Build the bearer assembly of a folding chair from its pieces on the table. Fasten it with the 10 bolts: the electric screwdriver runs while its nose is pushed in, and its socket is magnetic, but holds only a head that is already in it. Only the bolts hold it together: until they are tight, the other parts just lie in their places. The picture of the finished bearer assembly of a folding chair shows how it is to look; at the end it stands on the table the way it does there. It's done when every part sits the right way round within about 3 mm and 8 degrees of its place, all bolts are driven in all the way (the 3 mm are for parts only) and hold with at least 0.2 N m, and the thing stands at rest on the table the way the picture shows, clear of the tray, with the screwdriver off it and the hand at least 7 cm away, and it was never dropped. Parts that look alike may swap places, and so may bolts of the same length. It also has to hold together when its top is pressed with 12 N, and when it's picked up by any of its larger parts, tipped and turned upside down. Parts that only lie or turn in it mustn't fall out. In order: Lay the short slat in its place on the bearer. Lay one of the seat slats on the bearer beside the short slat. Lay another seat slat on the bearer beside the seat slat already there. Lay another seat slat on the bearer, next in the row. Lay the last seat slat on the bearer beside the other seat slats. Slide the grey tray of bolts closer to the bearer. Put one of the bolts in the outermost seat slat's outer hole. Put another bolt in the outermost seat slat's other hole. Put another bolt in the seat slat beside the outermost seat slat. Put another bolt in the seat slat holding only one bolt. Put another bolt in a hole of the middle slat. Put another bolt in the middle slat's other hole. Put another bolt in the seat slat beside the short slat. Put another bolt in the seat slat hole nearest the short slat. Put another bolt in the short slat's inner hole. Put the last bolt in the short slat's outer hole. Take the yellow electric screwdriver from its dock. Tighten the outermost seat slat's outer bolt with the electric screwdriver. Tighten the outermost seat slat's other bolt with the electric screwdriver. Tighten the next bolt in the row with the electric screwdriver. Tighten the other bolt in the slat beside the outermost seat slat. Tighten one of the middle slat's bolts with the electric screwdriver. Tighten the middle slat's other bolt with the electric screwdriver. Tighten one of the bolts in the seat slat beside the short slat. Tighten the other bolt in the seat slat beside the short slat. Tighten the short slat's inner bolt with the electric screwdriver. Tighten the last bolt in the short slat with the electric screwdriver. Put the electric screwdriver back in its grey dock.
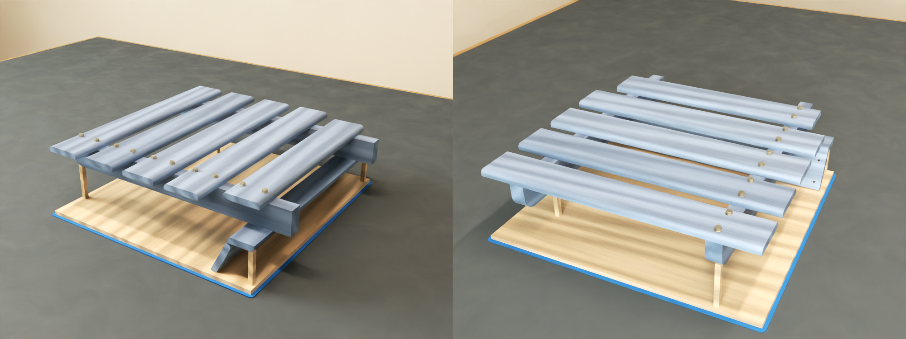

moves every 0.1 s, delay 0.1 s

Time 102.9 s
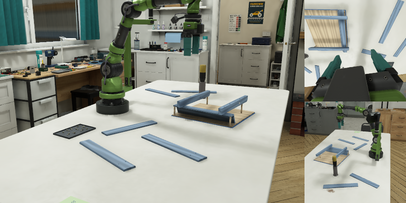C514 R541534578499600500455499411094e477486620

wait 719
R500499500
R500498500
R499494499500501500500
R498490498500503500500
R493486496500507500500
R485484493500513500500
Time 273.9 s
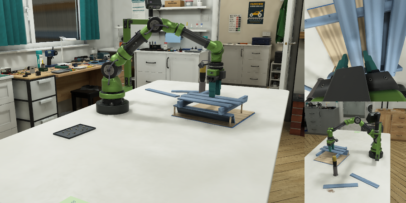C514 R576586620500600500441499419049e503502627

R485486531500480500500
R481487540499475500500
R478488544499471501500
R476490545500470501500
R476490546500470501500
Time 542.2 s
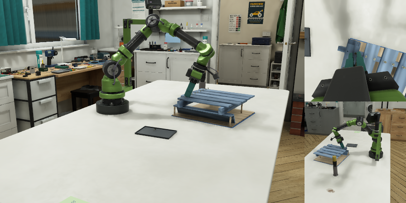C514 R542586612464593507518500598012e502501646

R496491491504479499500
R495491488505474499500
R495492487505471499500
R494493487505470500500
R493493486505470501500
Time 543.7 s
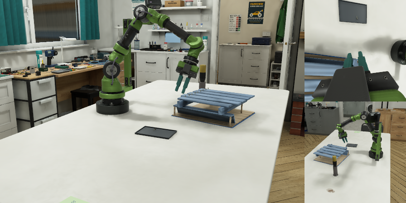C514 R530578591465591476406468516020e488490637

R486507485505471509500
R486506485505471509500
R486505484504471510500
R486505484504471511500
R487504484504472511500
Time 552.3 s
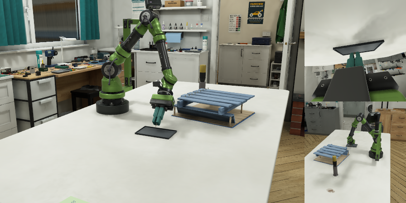C514 R505600559473571435592500462006e490492626

R522466519520500493500
R523467522521500492500
R525470525521500492500
R526474528521500492500
R525477532521500492500
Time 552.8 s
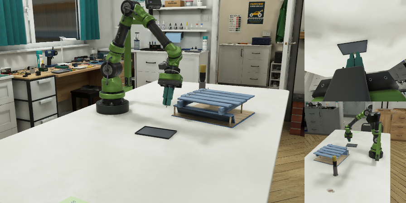C514 R517583570485593466592501461006e473484625

R524480535521500492500
R524484536521500492500
R522493537520500492500
R519502539520500492500
R515509538520500492500
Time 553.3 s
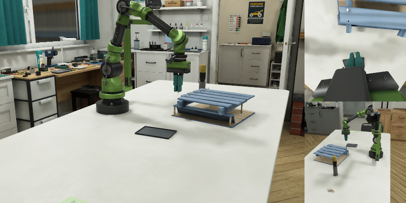C514 R530575589500600502592501461006e471483624

R512514536518500492500
R509516529514500494500
R506515521510500496500
R503512512506500498500
R500509505503500499500
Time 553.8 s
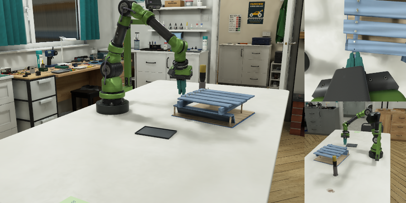C514 R535582605511595529592501462006e474485621

R499506502
R499504501
hold
hold
hold
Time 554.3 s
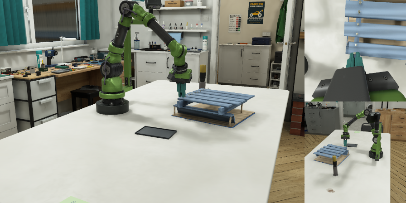C514 R535585606511595530592501462006e474485621

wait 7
R501501499
R501503499
R501504499
R500503499
R500503499
R500503499
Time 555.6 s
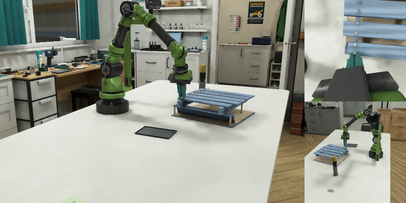C514 R535586605511595530592501462006e475486620

R501502500
R502502501
R502502502
R502502503
R500502503
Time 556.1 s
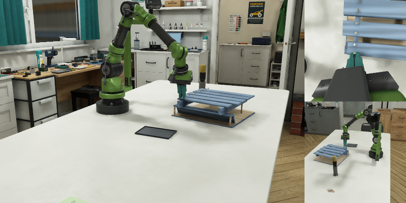C514 R536586605511595530592501462006e475486620

hold
R498503501
R498503500
hold
R499503499
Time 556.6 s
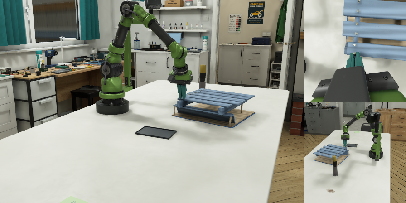C514 R536586606512595530592500462006e475486620

R499503500
R499503501
R499504501
R499505501
hold
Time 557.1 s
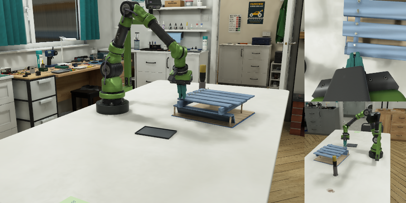C514 R536586605512594530592500462006e475486620

hold
hold
hold
hold
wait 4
R499503501
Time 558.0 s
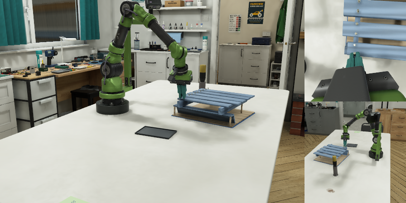C514 R536586605512594530592501462006e475486620

R499500501
R499499500
hold
R500500499
R499502499
R500502500
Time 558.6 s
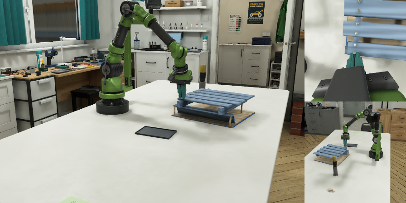C514 R535586605512595530592501462006e475486620

R501502501
R502502502
hold
R501502502
R499502502
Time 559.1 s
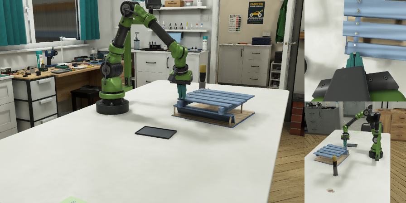C514 R536586606511595530592501462006e475486620

hold
R498501500
R499500499
R500500498
R500501498
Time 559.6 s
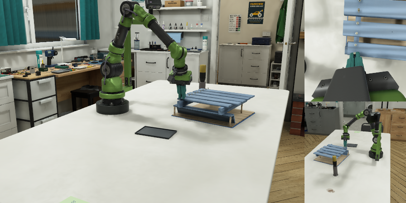C514 R535587605512595530592501462006e475486620

R500501499
R500501500
R500501500
hold
hold
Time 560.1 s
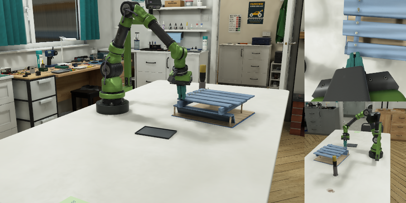C514 R535587605512595530592501462006e476486620

hold
hold
hold
hold
hold
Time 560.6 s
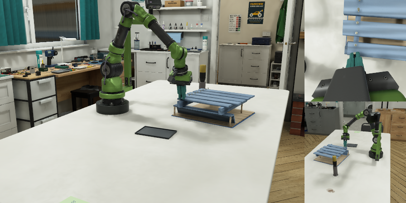C514 R535587605512595530592501462006e476486620

hold
hold
hold
hold
hold
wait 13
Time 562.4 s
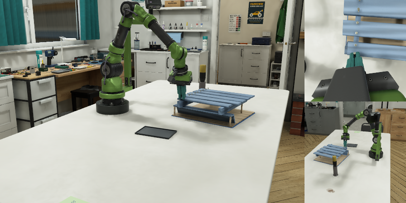C514 R535587605512595530592501462006e476486620

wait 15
R500501500500500500514
R500501500500500500506
hold
hold
hold
hold
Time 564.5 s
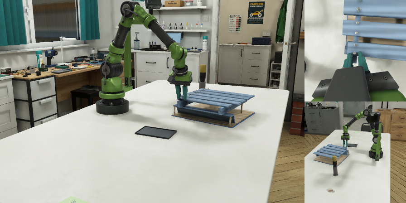C514 R535587605512595530592501462020e476486619

hold
hold
R500499500
R500497501
R501493503500501500540
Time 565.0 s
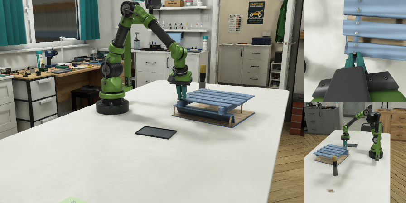C514 R535587606512595530592501462012e475486620

R504487507500502500540
R507480513500503500540
R510475523500505500540
R511472532500507500531
R511470537500508499500
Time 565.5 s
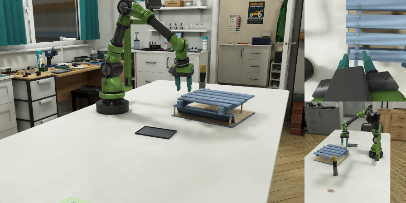C514 R539576615514595529589501455058e470483626

R511469540500508499500
R513470540500509499500
R516473540501509499500
R518477542501509499500
R519482545501509499500
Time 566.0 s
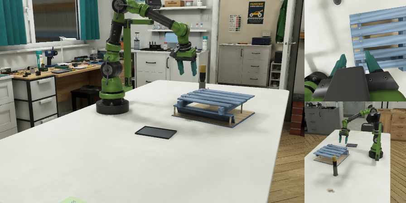C514 R547561637520595526580499441060e464481634

R518486548501509499500
R518490550501509499500
R518492550502509499500
R518492549502509499500
R518492548501509499500
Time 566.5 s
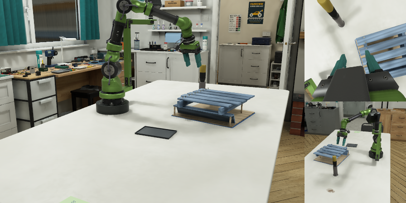C514 R558555663526594523569499428060e468482637

R518492548501509498500
R519491550502509498500
R519492550502509498500
R518496549502509499500
R517502546502508499500
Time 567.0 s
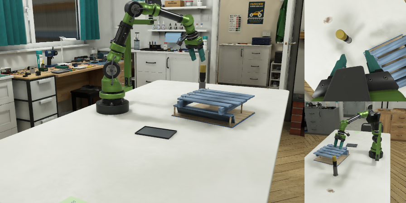C514 R568551689532593520556498417060e480486644

R516511539502508498500
R513518530502507498500
R509520520502505499500
R506517512
R503511505501501499500
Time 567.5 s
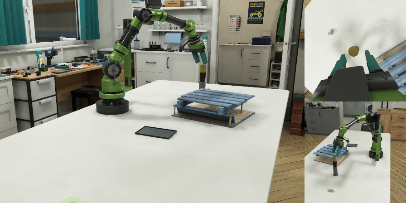C514 R574559704536591519548500412060e489492652

R502505501
hold
hold
hold
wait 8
R500498501
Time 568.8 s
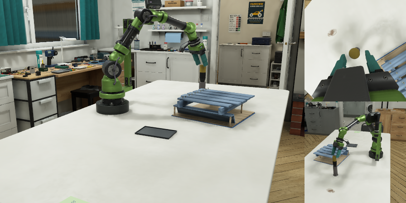C514 R575561704537591519547500412060e489492652

R501496502
R501496503
R501499504
R501501504500499500500
R501503504
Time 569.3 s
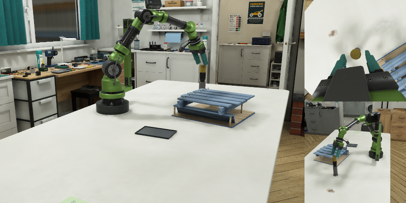C514 R575560706536591519548500412060e490492653

R501504503
R500504501e499501505
R500502500
hold
hold
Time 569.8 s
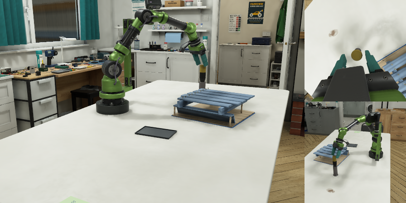C514 R575561706536591520548500412060e490493654

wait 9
R500501500
R501505501
R502510501
R503518502
R505523503
R505526504
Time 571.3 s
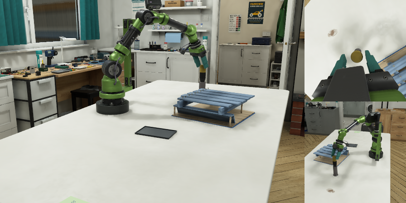C514 R576567707536591520548500412060e493495656

R504525503
R504522503
R504517503
R503511502
R502505501
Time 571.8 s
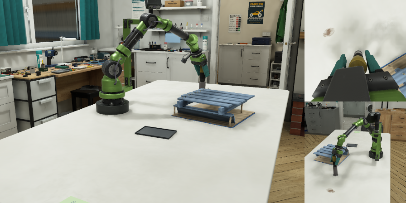C514 R579578709536591520548500412060e497499658

R501502500
hold
R500500500500500500460
R500500500
hold
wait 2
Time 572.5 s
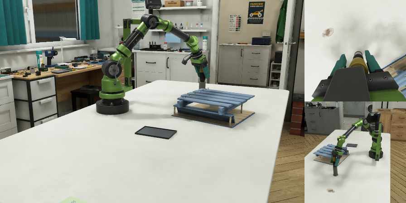C514 R579579709536591520548500412052e497499658

hold
hold
hold
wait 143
R499497503
R499493504
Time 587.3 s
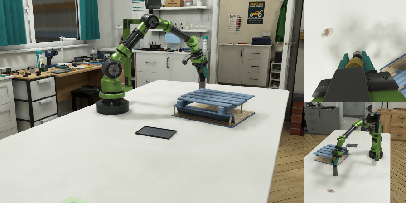C514 R579579708537591519548499412041e497499658

R498485504
R498476503
R500467501
R503461499
R503461499
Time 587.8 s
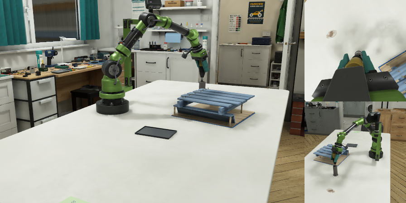C514 R579566709536591520548500412041e494497657

R502463496500501500500
R500466488499504500500
R500469478499507501500
R502474467500510501500
R504481457500513501500
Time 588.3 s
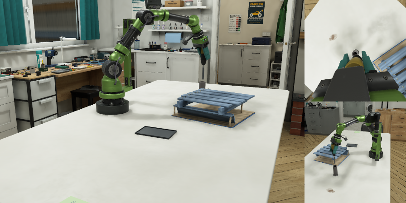C514 R580549700537592515539500408041e490493654

R503488453500515500500
R502493450499516500500
R501500448499516500500
R502505448500516500500
R502510453500514500500
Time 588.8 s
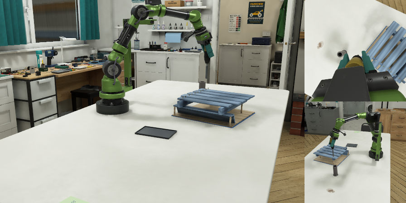C514 R581547673540592504511499401041e484488647

R501512462500512499500
R501512473500509499500
R500510483500506500500
R500507491
R500504497
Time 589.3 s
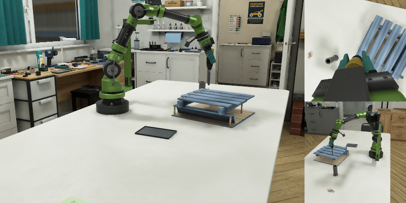C514 R581553660541591498497500400041e483487644

hold
hold
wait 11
R500499501
R500499502
R500500504
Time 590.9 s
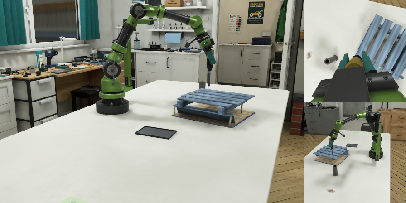C514 R581553661541591498497500400041e483487644

R500500504
R500499503
hold
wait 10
R500500500
R499502500
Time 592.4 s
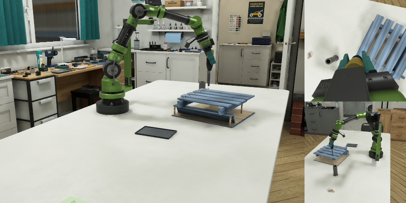C514 R581553662541591498497500400041e483487645

R498503500
R498503500
R499503500
R500503500
R500503500
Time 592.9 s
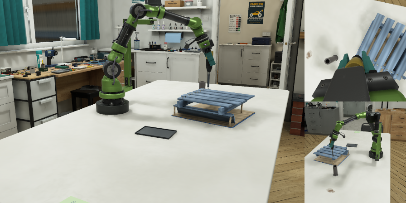C514 R581555662541591498497500400041e483487645

R500502500
R500502500
R500502500
R500502500
R500504500
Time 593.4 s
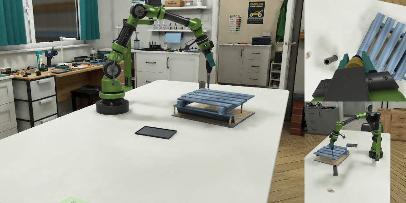C514 R581556662541591498497500400041e483487645

R500506500
R500508500
R500509500
R500509500
R501509500
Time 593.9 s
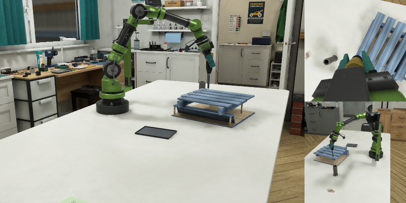C514 R581557662541591498497499400041e484488645

hold
hold
R500508500
hold
hold
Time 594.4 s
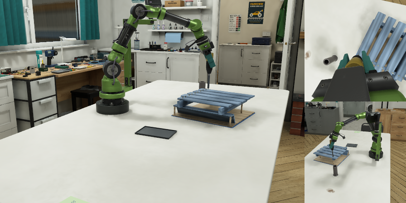C514 R581557662541591498497499400041e484488645

R500508500
hold
R500508499
hold
R500508500
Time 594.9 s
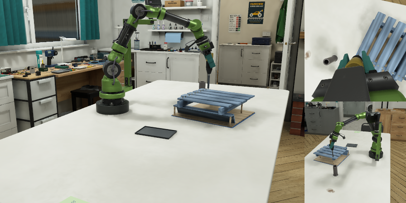C514 R581558662541591498497500400041e484488645

hold
hold
R500508500
hold
hold
